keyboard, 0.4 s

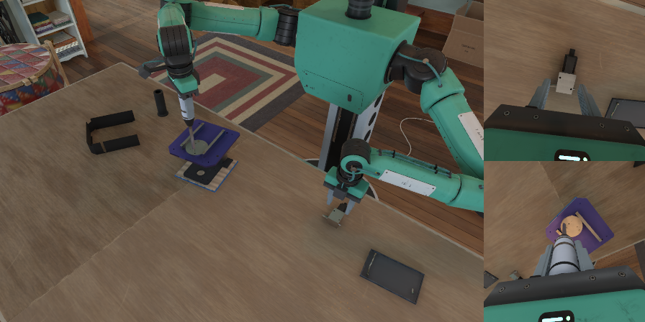R -167 580 798, 1 100 1, -48 0 88, 36. L 277 816 630, -1 100 2, 80 2 -60, 50. Base. Camera 883, -1 70 71, 100 2 0

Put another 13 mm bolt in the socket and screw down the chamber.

R> x10 L> d1 f11 k1
